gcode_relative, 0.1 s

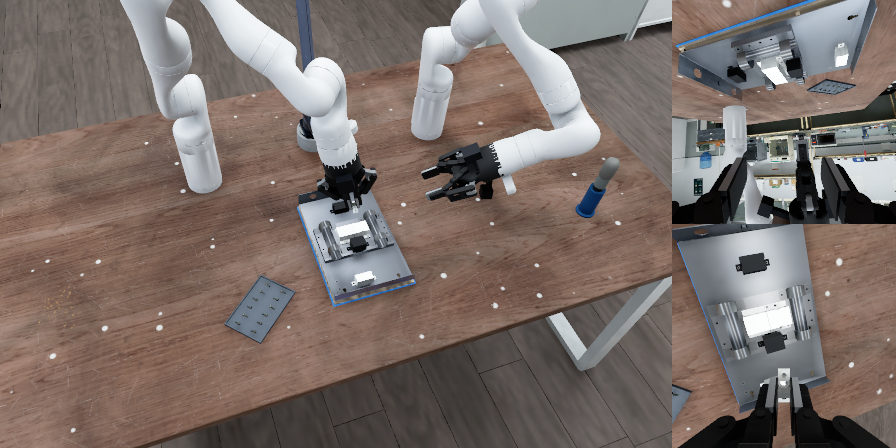R 409 -39 202, 5 22 -97, 23 95 23, 9. L 428 142 210, -23 -86 -45, 95 -30 9, 61. Camera 1131 -337 1096, -58 21 -78, 32 95 1

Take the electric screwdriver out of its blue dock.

T1 G91 G1 X11.6 Y-8.0 Z-16.0 A-1.6 B0.4 C2.0 S0.0
T2 G91 G1 X1.7 Y24.1 Z4.3 A2.7 B-2.1 C-0.9 S59.9
